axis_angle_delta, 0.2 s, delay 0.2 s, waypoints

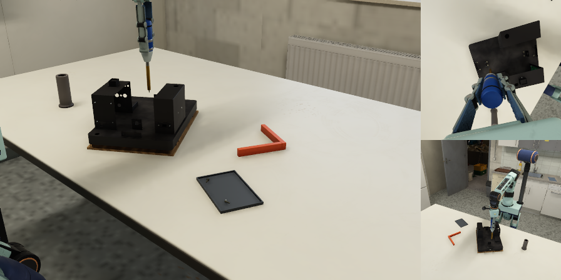R 590 45 232, 0 0 -100, -84 -55 0, 36. Base. Camera -203 -953 514, 66 62 -42, 69 -73 0

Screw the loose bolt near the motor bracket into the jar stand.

position: -1.8 2.7 -0.6; gripper: 0.1
base: 0.0 0.0 0.0
